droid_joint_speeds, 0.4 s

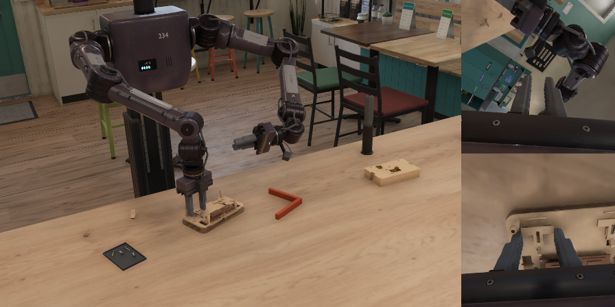R joints 82 6 -113 60 -66 4 126, 537 -36 802, -1 0 -100, -36 93 0, 41. L joints 53 62 -89 86 -1 66 -7, 475 143 961, 0 -100 0, 51 0 86, 16. Torso joints 754. Base. Camera 1965 -524 1662, -84 36 -41, 42 91 -5

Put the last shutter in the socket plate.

[-0.01, 0.01, 0.00, 0.01, 0.02, -0.01, 0.00, 0.72, 0.00, 0.00, 0.00, 0.00, 0.00, 0.00, 0.00, 0.85, 0.000, 0.000, 0.000, 0.000]
